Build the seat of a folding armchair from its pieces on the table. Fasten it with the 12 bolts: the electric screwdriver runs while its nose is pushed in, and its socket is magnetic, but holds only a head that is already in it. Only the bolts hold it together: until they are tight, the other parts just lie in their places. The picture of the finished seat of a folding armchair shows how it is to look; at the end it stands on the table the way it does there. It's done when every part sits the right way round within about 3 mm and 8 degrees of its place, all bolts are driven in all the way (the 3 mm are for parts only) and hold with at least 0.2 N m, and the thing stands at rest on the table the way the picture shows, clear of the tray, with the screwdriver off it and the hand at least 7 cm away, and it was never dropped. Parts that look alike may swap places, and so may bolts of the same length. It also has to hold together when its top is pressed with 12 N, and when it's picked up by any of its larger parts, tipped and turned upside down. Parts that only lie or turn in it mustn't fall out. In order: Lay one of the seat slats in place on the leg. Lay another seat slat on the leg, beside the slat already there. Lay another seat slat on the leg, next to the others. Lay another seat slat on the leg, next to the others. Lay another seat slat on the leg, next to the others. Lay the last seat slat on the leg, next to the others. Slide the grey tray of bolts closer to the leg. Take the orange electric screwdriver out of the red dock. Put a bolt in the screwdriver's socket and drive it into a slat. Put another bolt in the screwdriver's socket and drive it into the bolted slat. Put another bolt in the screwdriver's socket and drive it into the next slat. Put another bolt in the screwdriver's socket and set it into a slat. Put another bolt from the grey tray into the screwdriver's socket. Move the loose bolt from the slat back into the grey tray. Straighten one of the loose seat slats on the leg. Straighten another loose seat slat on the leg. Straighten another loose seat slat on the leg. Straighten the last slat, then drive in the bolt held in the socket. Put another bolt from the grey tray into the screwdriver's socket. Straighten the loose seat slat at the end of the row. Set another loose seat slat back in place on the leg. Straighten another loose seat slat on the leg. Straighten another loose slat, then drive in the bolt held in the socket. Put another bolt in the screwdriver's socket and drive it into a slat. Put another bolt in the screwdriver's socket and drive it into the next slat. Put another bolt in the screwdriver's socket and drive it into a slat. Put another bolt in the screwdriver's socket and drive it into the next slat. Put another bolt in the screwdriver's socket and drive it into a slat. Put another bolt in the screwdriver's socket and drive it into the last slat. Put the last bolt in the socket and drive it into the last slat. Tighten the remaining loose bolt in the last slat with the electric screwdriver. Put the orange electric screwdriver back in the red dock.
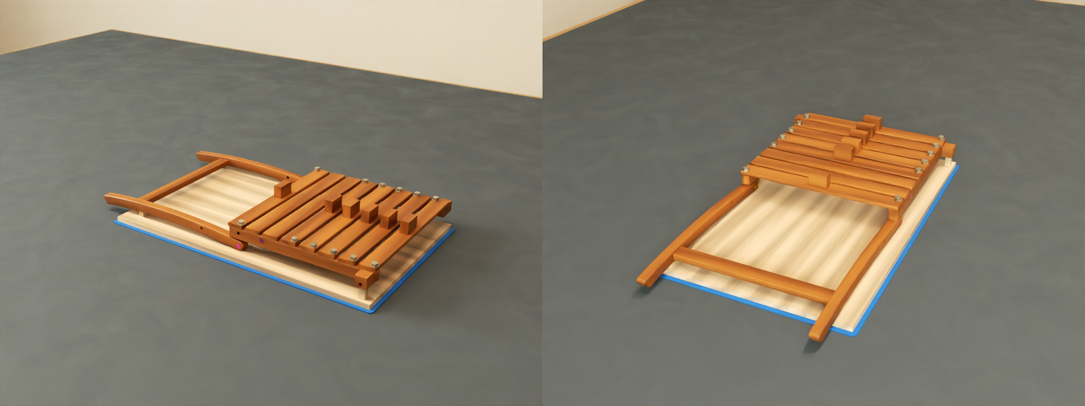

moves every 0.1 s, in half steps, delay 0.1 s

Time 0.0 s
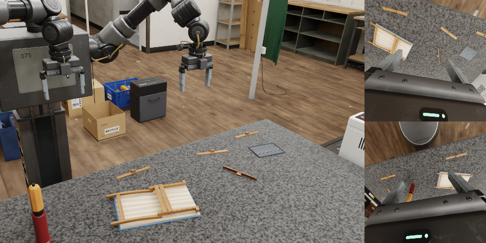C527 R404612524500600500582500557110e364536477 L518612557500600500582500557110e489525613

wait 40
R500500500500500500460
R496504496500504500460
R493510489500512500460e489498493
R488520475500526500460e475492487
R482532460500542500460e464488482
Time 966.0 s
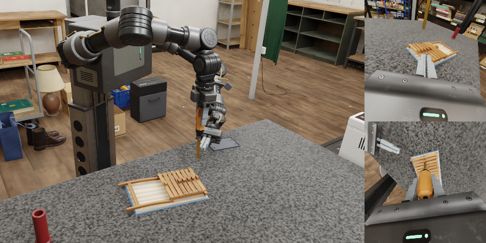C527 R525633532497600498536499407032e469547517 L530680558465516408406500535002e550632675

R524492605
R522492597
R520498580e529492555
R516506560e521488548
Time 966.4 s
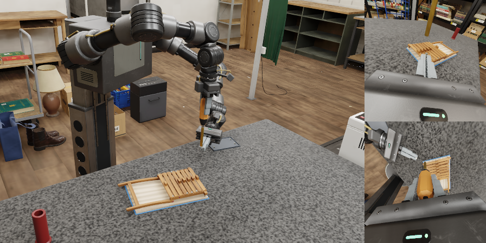C527 R529632551497600498536499407032e476546528 L530680558465516408406500535002e550632676

R512508541
R507508527
R503504512
R500500504
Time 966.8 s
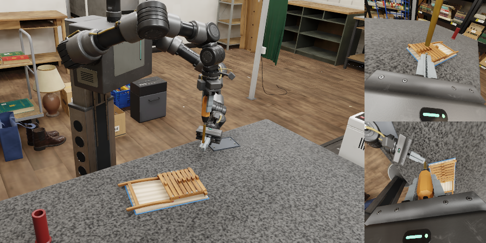C527 R531634558497600498536500407032e479546533 L530680558465516408406500535002e550632676

hold
hold
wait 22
R498502502
R496510504
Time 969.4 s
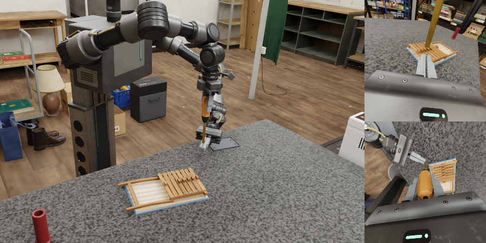C527 R531634558497600499536500407032e479546533 L530680558465516408406500535002e550632676

R496512502
R498512498
R498508496
R500508498
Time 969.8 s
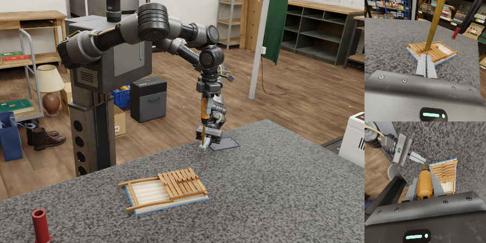C527 R531637558497600499536500407032e479548532 L530680558465516408406500535002e550632676

R500504502
R499500506
R498498504
R496498502
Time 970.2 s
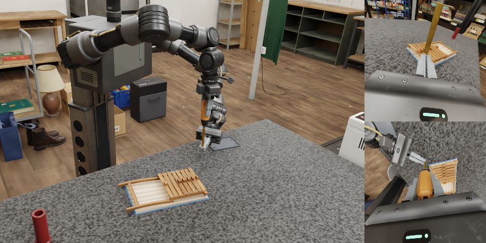C527 R531638558497600499536500407032e479548532 L530680558465516408406500535002e550632676

R498500498 L498498500
R502500496
R504500500
R501500508
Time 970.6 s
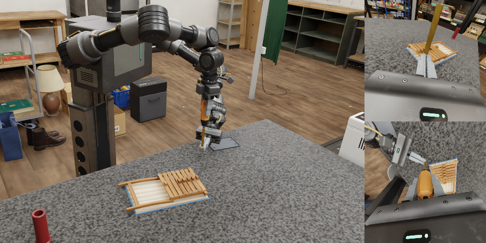C527 R531638557497600499536500407032e480549532 L530680558465516408406500535002e550632676

R497500508
R492498501
R494498495
R501500492
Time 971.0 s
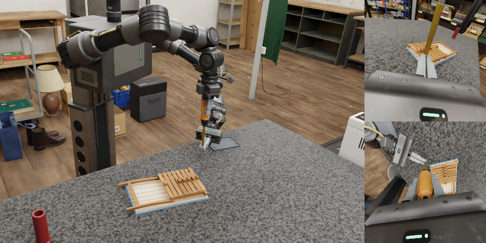C527 R530638558498600498536499407032e479548532 L530680558465516408406500535002e550632676

R504502498
R501502506 L500498502498500500500
hold
R498500504 L500496500
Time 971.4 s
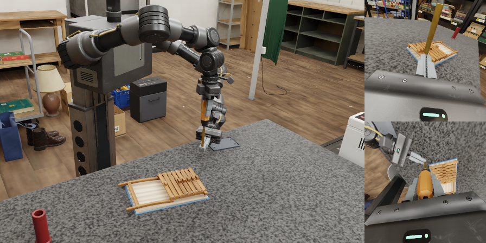C527 R531638558497600498536499407032e480549533 L530680558465516408406500535002e550632676

R498502496
R501502492
hold
R500500496
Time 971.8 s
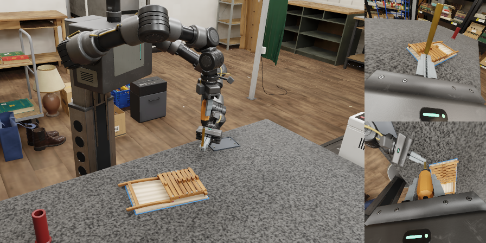C527 R531638558497600499536500407032e479549532 L530680558465516408406500535002e550632675

hold
hold
hold
hold
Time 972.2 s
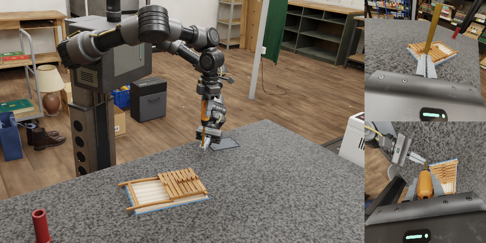C527 R531638557497600499536500407032e479549532 L530680558465516408406500535002e550632675

R500502500
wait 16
R498496502
R498490504
R498492504
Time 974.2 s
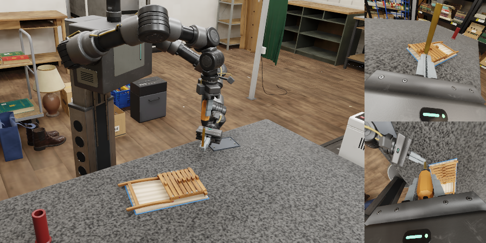C527 R531638557497600498536499407032e479548532 L530679557465516408406500535002e550632675

R498498502
R498500502
R496500502
hold
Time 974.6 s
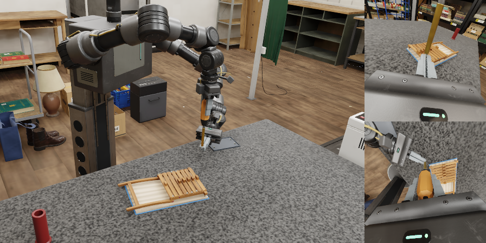C527 R530638558497600499536500407032e479548532 L530679558465516408406500535002e550632676

R498498498
R502498496
R504498498
R502498502
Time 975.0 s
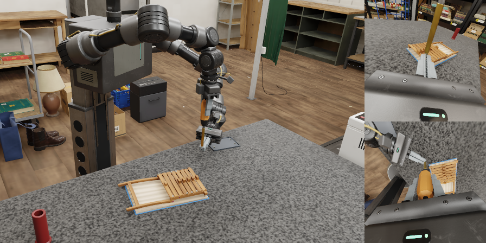C527 R530638557497600499536500407032e479549532 L530679558465516408406500535002e550632676

R496498504
R494498499
R496498496
R502498496
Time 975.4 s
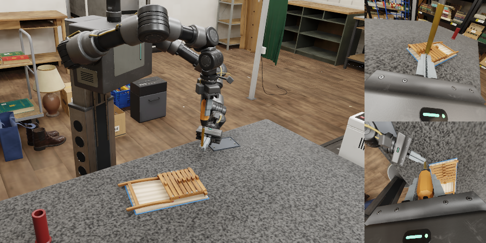C527 R530638557497600499536500407032e479548531 L530679558465516408406500535002e550632676

R506498501
R502498504
R495498506
R494500501
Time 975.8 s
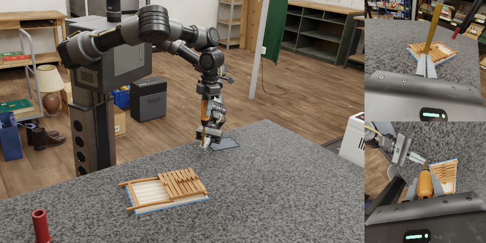C527 R530638558497600498536499407032e479549532 L530679558465516408406500535002e550632676

R496500498
R499500494
R501500492
hold
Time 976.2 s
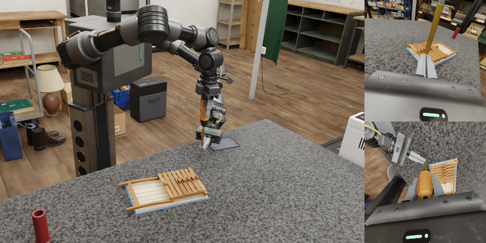C527 R530638557497600499536500407032e479549531 L530680558465516408406500535002e550632676

R500500498
L498498500
hold
hold
hold
hold
hold
hold
hold
R500500500
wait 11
R500496504
R501492512
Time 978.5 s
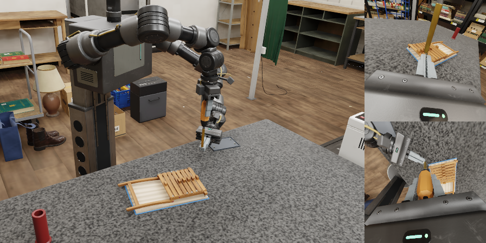C527 R530638557497600499536500407032e479549531 L530680558465516408406500535002e550632675

R501492514
R499498508
R498502502
R494502497
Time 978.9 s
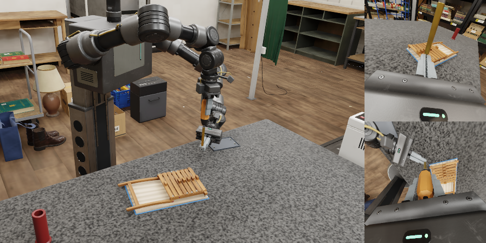C527 R530638558497600498536499407032e479549532 L530679558465516407406500535002e550632676

R496498496
R501498494
R504498496
R504498502
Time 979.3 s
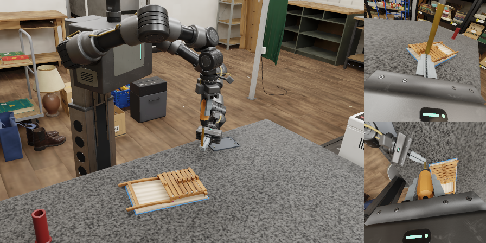C527 R530638557497600499536500407032e479549532 L530679558465516408406500535002e550632676

R499498506
R496498504
R494498499
R499498494
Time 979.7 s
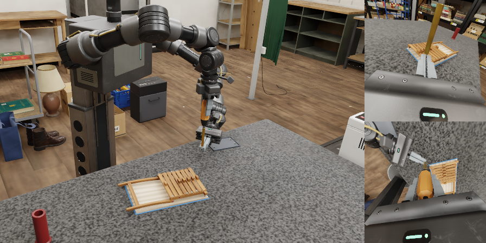C527 R530638558497600498536499407032e479549532 L530679558465516408406500535002e550632676

R502498496
R504500502
R497500508
R493500505
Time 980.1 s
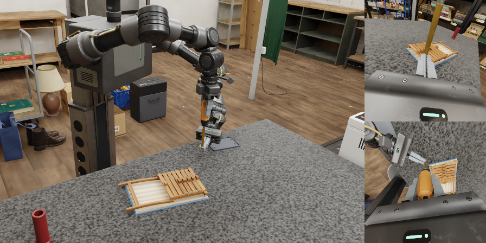C527 R531638558497600499536500407032e479549532 L530680558465516408406500535002e550632676

R494500501
R498500498
R504500496
R507502495
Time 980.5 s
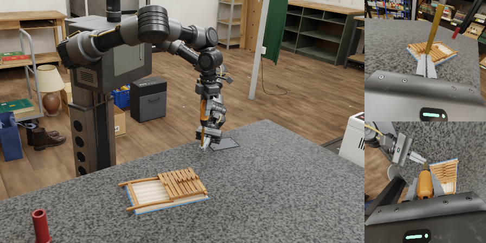C527 R530638558498600499536499407032e479549531 L530680558465516408406500535002e550632675

R505502494
hold
R500500496
hold
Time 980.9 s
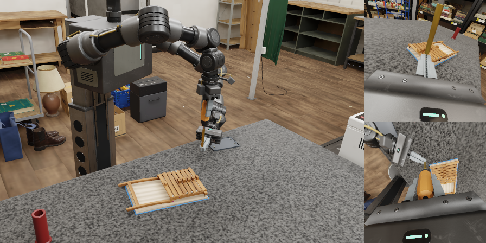C527 R531638557496600500536501407032e480549532 L530680558466516408406500535002e550632675

hold
hold
hold
hold
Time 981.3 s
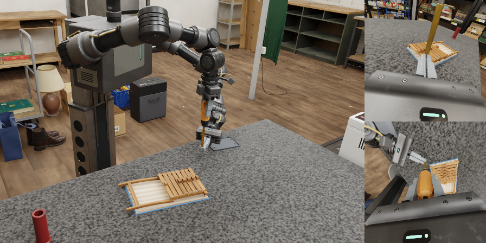C527 R531638557496600500536501407032e480549532 L530680557466516408406500535002e550632675

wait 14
R500500500
R500498504
R499502506
R500508504
